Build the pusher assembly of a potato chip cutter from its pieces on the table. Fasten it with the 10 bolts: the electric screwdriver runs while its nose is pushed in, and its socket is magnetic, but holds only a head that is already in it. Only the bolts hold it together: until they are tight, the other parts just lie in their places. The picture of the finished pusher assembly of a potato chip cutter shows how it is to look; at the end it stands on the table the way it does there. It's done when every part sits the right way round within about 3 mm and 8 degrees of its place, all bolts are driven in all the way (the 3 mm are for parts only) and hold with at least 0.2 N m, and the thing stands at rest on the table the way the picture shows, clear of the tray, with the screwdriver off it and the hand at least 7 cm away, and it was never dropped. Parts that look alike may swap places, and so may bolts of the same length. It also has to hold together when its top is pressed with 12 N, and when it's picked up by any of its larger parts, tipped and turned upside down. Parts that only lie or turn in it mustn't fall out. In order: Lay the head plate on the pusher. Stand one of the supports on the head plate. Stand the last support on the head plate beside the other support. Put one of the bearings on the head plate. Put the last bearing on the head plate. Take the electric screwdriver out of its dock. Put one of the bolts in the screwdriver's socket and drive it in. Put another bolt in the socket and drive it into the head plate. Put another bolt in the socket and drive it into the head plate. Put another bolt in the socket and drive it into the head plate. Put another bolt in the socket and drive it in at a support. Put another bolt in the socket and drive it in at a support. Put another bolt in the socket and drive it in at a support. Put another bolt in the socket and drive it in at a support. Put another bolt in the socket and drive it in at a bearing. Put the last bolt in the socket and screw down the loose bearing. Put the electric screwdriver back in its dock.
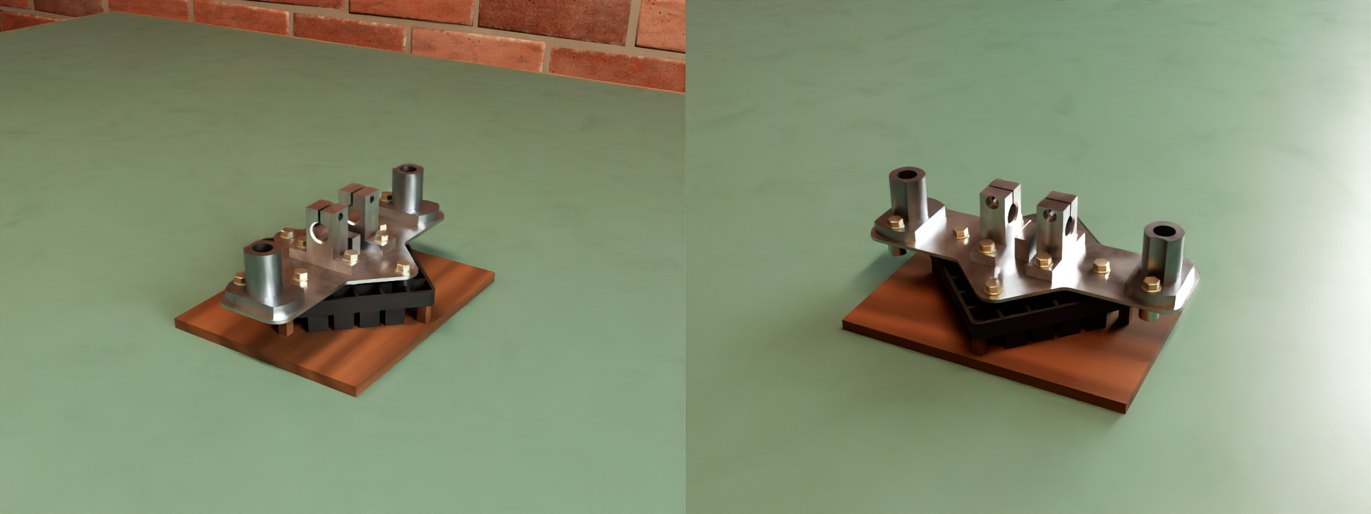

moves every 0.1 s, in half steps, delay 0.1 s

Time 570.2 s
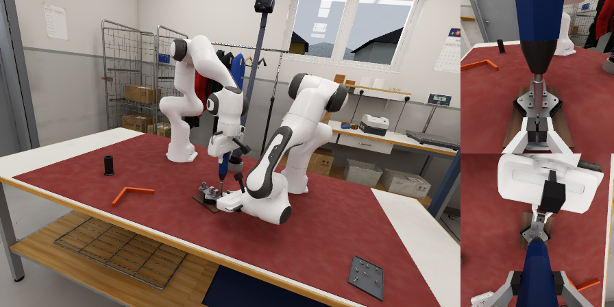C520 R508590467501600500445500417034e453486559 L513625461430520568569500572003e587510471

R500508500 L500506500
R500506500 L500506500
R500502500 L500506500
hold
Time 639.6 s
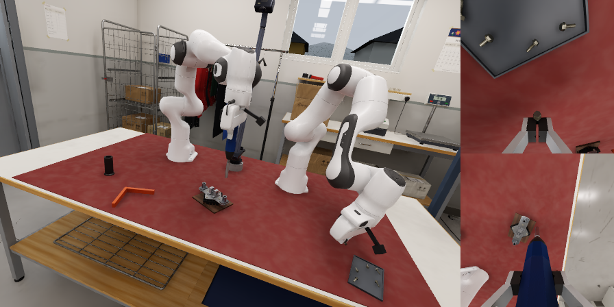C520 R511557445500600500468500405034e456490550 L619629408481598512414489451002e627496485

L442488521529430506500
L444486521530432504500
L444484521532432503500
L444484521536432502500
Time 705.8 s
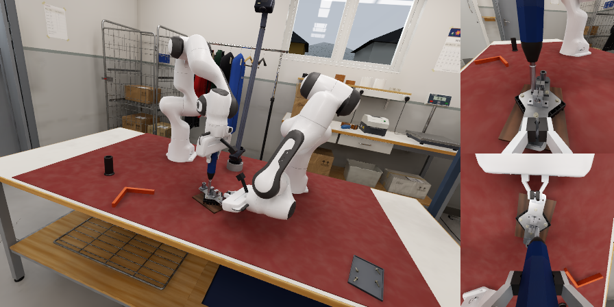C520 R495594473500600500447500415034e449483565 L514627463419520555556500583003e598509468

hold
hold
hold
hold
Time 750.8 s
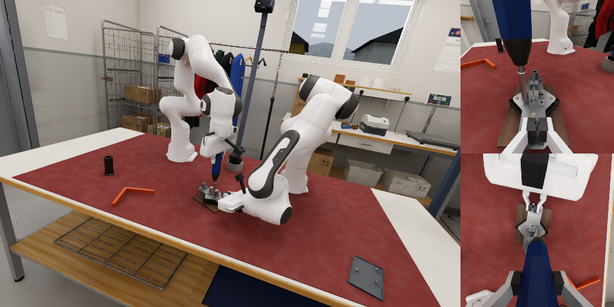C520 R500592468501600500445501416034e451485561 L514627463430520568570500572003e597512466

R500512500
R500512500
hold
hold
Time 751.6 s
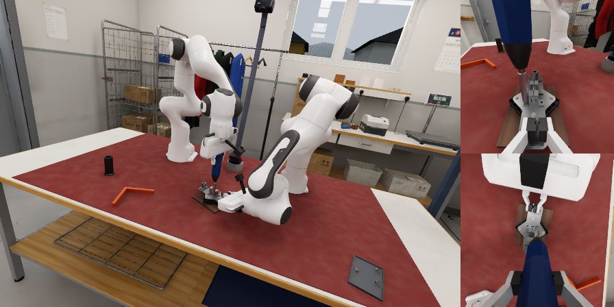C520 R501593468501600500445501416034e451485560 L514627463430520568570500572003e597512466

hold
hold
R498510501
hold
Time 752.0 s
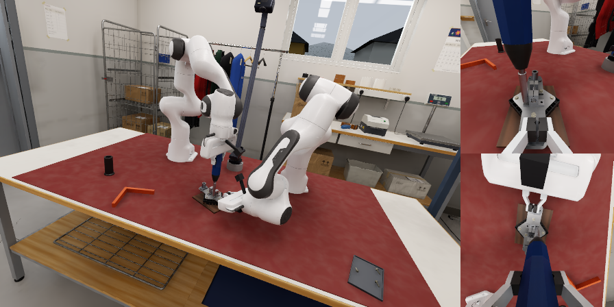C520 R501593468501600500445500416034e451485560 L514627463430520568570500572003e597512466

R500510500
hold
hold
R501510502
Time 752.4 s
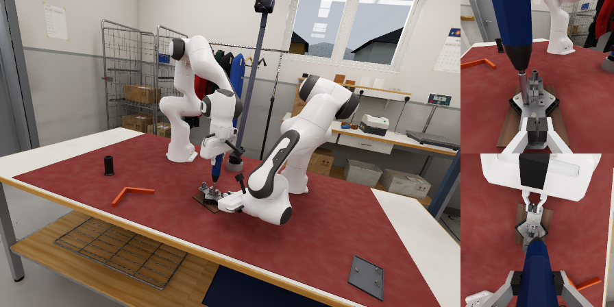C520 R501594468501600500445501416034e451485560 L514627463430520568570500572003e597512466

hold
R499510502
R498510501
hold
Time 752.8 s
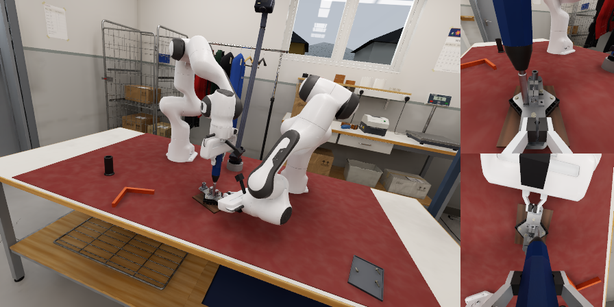C520 R501594468501600500445500416034e451485560 L514627462430520568570500572003e597512466

R500510500
R501510502498502501500
R501512502
hold
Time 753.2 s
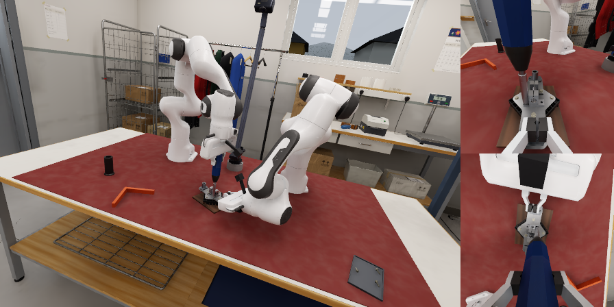C520 R501594468500600500444500417034e451485559 L514627462430520568570500572003e597512466

hold
hold
hold
R498510501
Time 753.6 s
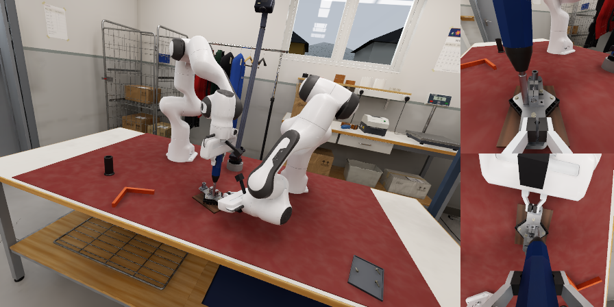C520 R501594468500600500444500417034e452486559 L514627462430520568570500572003e597512466

hold
hold
hold
hold
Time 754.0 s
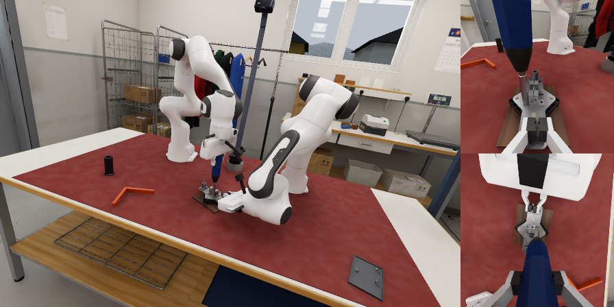C520 R501594468501600500444500417034e452486559 L514627462430520568570500572003e597512466

hold
hold
hold
hold
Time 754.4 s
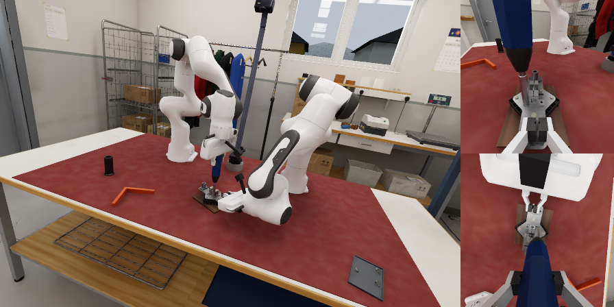C520 R501594468500600500445500417034e452486559 L514627462430520568570500572003e597512466

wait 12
R498506501
R498502501
R500492500
R500480500
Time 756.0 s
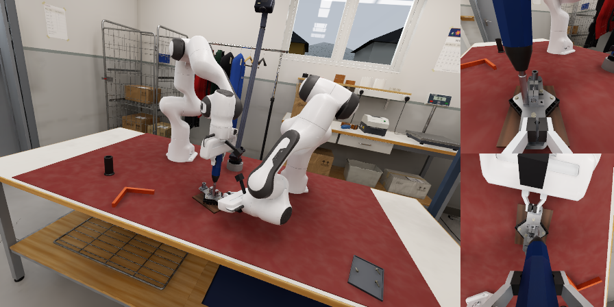C520 R501594468501600500444500417034e451485560 L514627462430520568570500572003e597512466

R500464500
R501442498 L500502500
R505430490500496500500 L502496499
R511426480500492500500 L503488497
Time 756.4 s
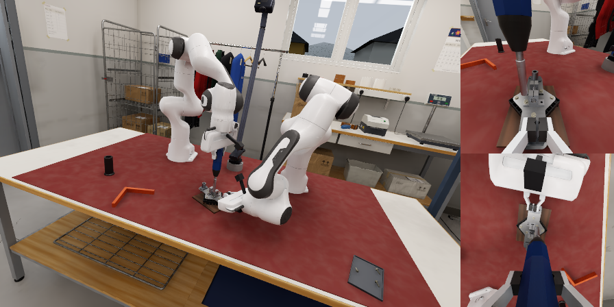C520 R501586468501600499445500417034e450484563 L515627462430520568570500572003e597512466

R517424464500488500500 L513476488
R521426450500486500500 L524468476
R524430439500482500500 L540466457495500497500
R527436436500480500500 L550468444488502493512
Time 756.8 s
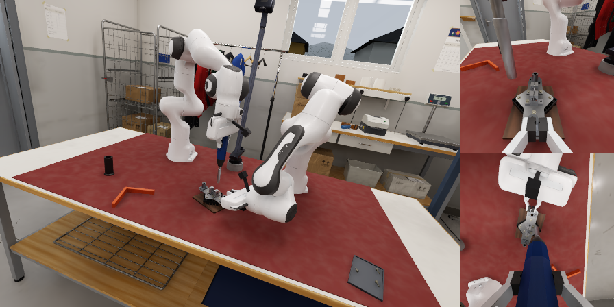C520 R504572461501600500452500413034e450484562 L517622460429521568569500572003e599509469

R528442440500480500500 L563478431478502490500
R526450447500482500500 L573490429471504486500
R518462461498488501500 L579498429466506483500
R510476476498494501500 L584502430463508480500
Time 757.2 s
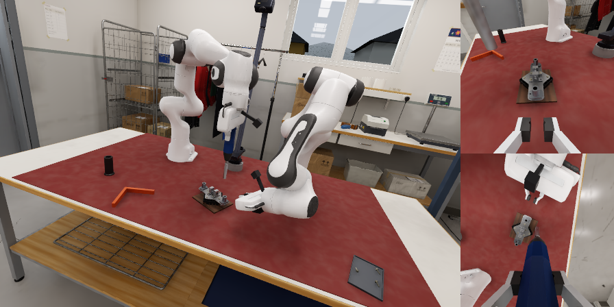C520 R510560449500600500465501406034e454489553 L530618447433535565571505571015e602502474

R505488488 L587504435463508480500
R503496495500498500500 L592506444463508480500
L600506456462508478500
L604504465464510477500
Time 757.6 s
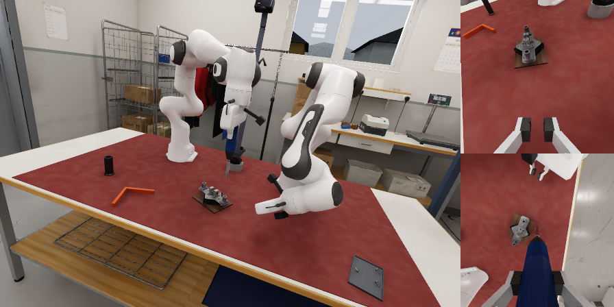C520 R511557445500600500468500405034e455490550 L552618432444563554576513563015e604497480

L604506470467510479500
L603510468470512482500
L600512464472512483500
L599514461475512485500
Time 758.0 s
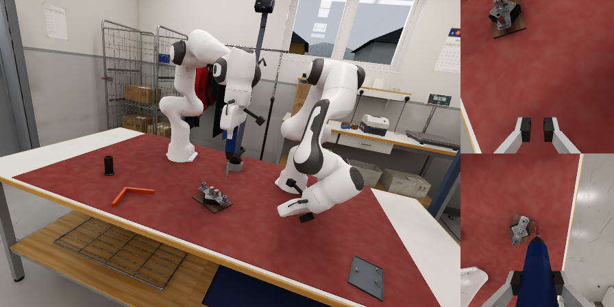C520 R511557445500600500468500405034e455490550 L574620425458581540583516554015e607492487

L598518457477514486500
L599520454480514487500
L600522456480514487500
L600522456479514485500
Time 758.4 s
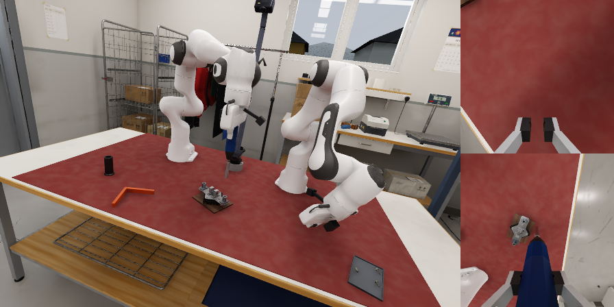C520 R511557445500600500468500405034e455490550 L595623417469590530589516543015e610492486

L599522452479514485500
L596522449479514485500
L597520447479514485500
L599518446481514485500
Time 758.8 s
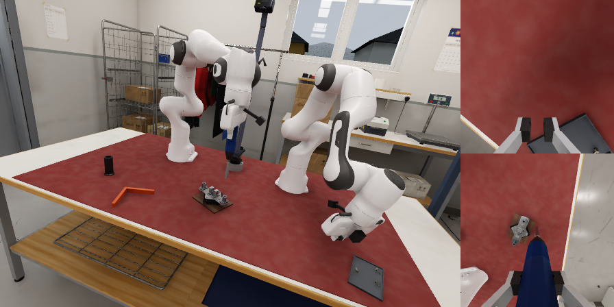C520 R511557445500600500468500405034e455490550 L616627407481596519594512531015e614495482

L599518448481514485500e528524475
L594520450481514485500
L588518453483512486500
L577516457486512487500
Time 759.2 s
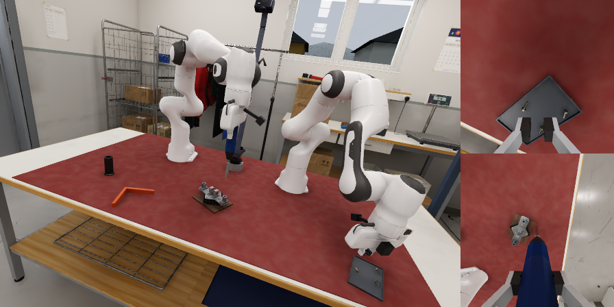C520 R511557445500600500468500405034e455490551 L636631396493599508598506520015e619500477

L559512468488510489500
L537508479491506492500
L518504489
L505504496498500499500
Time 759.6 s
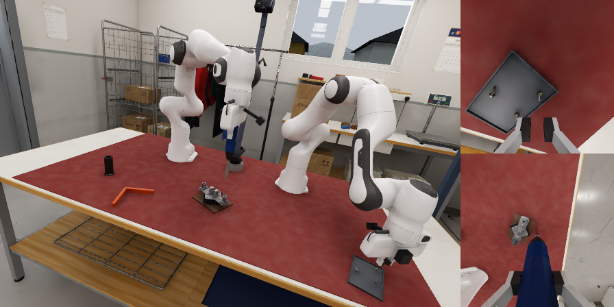C520 R511557445500600500468500405034e455490550 L647632390499600501599501514015e622504473

hold
hold
L498500501
hold
hold
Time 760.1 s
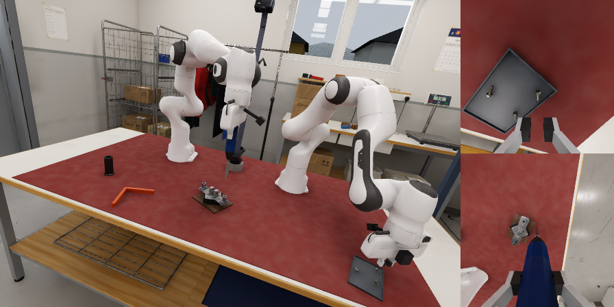C520 R511557445500600500468500405034e455490550 L648633390500600500599500514015e623505473

R500496500
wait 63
L500500500500500500497
L501508504500502500500
L500518508500506500500
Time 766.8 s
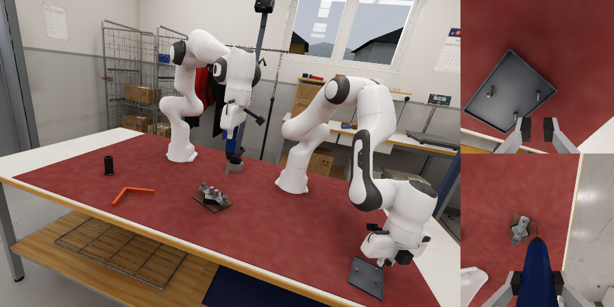C520 R511557445500600500468500405034e455490550 L647633390500600500599500514015e622505473

L500532513500510500500
L500538513500510500500
L498532509500506500500
L499520504
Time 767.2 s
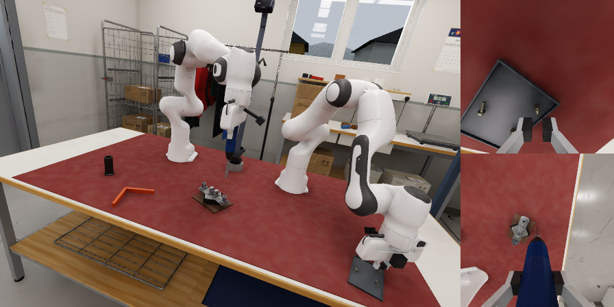C520 R511557445500600500468500405034e455490550 L647639392500600500600500508012e624507471

L500510500
L501508502
L501506502
L500504500
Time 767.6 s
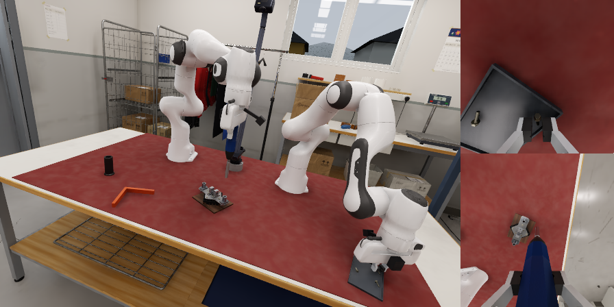C520 R511557445500600500468500405034e455490550 L647642393500600500600500507012e624509470

L500504500
L500502500
L500502500500502500500
L502502499500502500488
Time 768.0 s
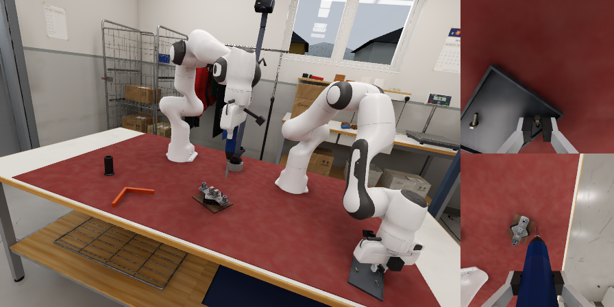C520 R511557445500600500468500405034e455490550 L647643393500600500600500507012e624509470

hold
hold
hold
L498502501
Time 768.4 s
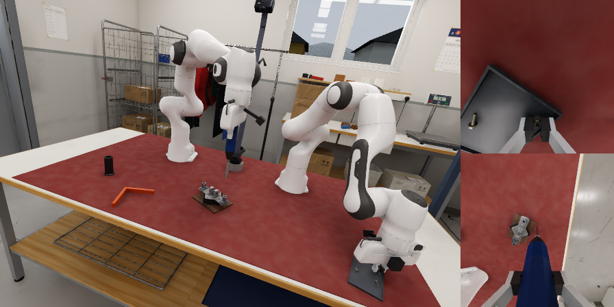C520 R511557445500600500468500405034e455490550 L648643393500600500600500506008e624509470

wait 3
L498502501
L492502502
L489500505
L486500508
L488500508500500500514
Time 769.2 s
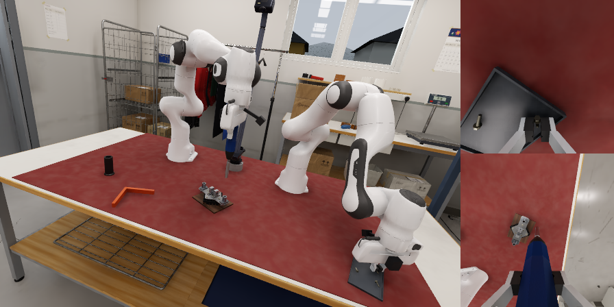C520 R511557445500600500468500405034e455490550 L646643393500600500600500506008e624509470

L493500504500500500504
hold
hold
hold
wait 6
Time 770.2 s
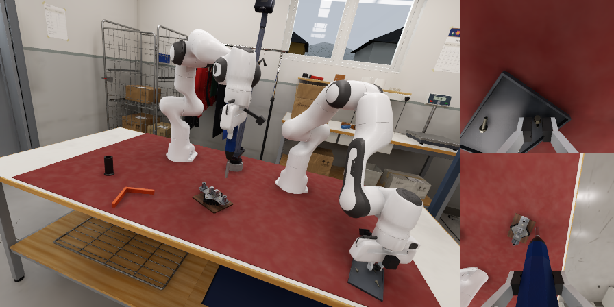C520 R511557445500600500468500405034e455490550 L645643394500600500600500506012e623508470

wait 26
L499500498
L498500494
L500502492
L501502489
L502504491
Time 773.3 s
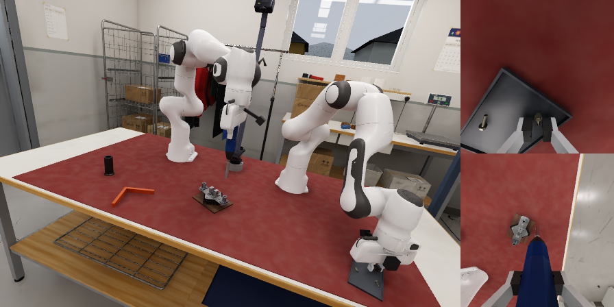C520 R511557445500600500468500405034e455490550 L645643393500600500600500506012e623509470

L502502493
L501502498
L501502498
hold
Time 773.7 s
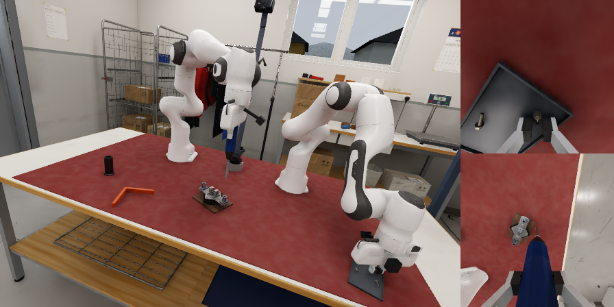C520 R511557445500600500468500405034e455490550 L645643392500600500600500506012e623510469

hold
L500500500500498500488
hold
L500500500500500500500
hold
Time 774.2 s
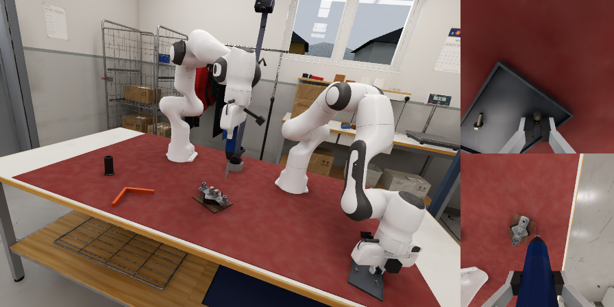C520 R511557445500600500468500405034e455490550 L645644392500600500600500507003e623510469

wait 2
L500498500
L501494502
L500486500
L499468498
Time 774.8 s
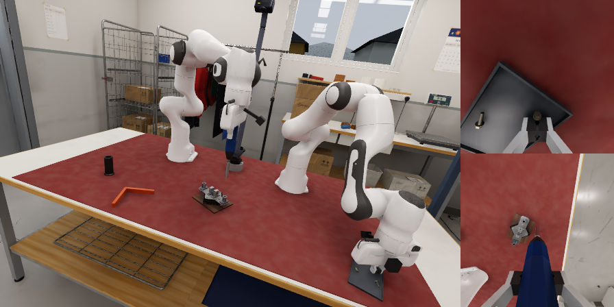C520 R511557445500600500468500405034e455490550 L645643392500600500600500507002e623510469

L499456498
L500456500
L500470500
L500484500
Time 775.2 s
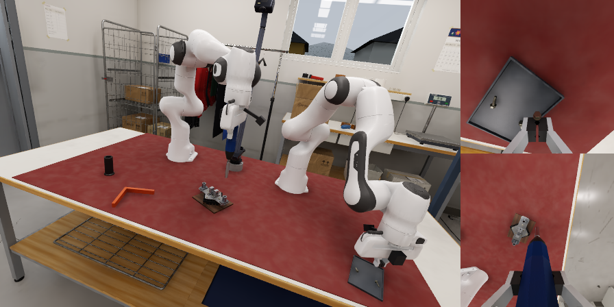C520 R511557445500600500468500405034e455490550 L645635392500600500600500507002e622505473

hold
hold
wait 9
L491498505501498502500
L479494508504494505500
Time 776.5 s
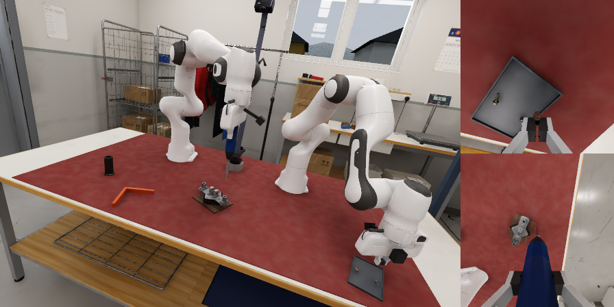C520 R511557445500600500468500405034e455490550 L645634392500600500600500507002e622504474

L459488516507490510500
L436484525513484517500
L418480532516480520500
L407478540519476523500
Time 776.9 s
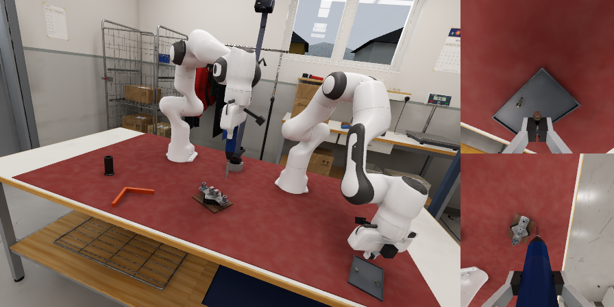C520 R511557445500600500468500405034e455490550 L634631396490599506598509517002e621501476

L400476544522476525500
L400474544524476526500
L398472542526476526500
L399474540526476524500
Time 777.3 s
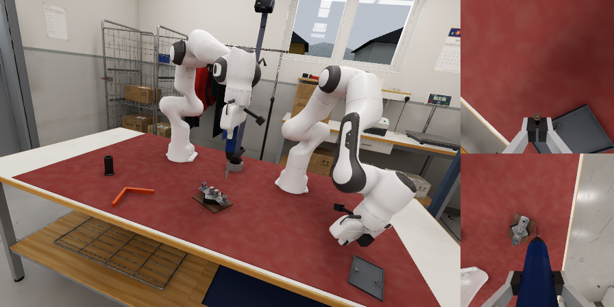C520 R511557445500600500468500405034e455490550 L614626404471594517591521537002e618497481

L397476541528478523500
L397478541530478523500
L399476538530478523500
L399474540531480520500
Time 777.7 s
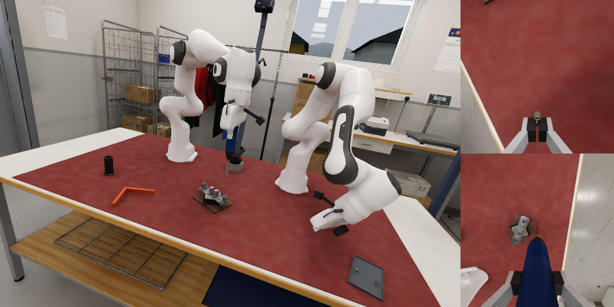C520 R511557445500600500468500405034e455490550 L592621412453584528579525556002e615495484

L400478542531482520500
L398484542531484522500
L397492541531486522500
L395494541530488523500
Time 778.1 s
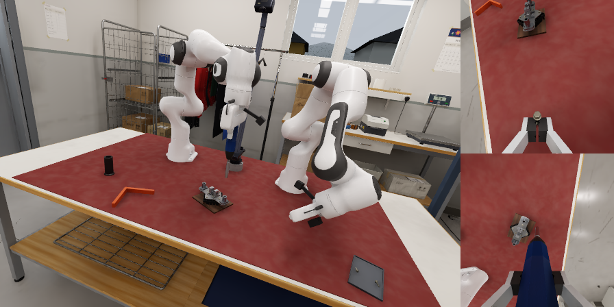C520 R511557445500600500468500405034e455490550 L574617420439571536568522570002e612494484

L395496541530490523500
L395494539530490523500
L394494537531490522500e495524470
L394492537531492522500
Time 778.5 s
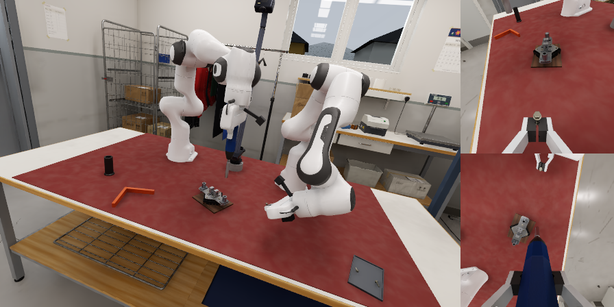C520 R511557445500600500468500405034e455490550 L549615429425549545558515580002e609497480

L399492538531492520500
R500500500 L401492539531494520500
R499508498 L407494540526496517500
R498516499 L415498537521496515500
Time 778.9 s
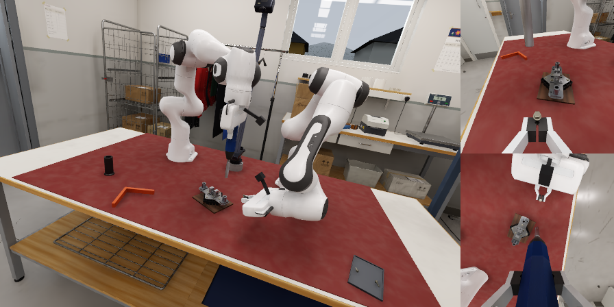C520 R511557445500600500468500405034e455490550 L527614437418527550553504585002e607503473

R498524501 L429498533513496509500
R498528501 L443500531507498504500
R500526500 L457500523
R498518501 L472502517
